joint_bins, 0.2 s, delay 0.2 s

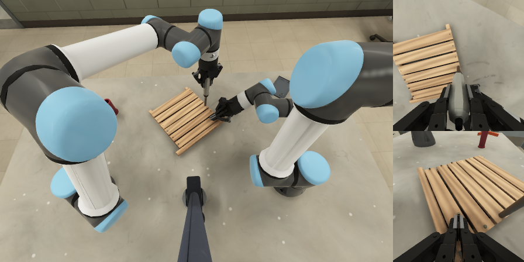R joints -3 9 146 143 41 74, 375 -120 52, -10 77 -64, 99 13 0, 2. L joints 39 21 86 107 90 61, 463 -79 208, 0 -1 -100, 38 -93 1, 27. Camera -97 -3 844, 45 -2 -89, -5 -100 0

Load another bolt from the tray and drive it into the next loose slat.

128 127 128 127 128 128 0 122 112 141 134 118 124 50
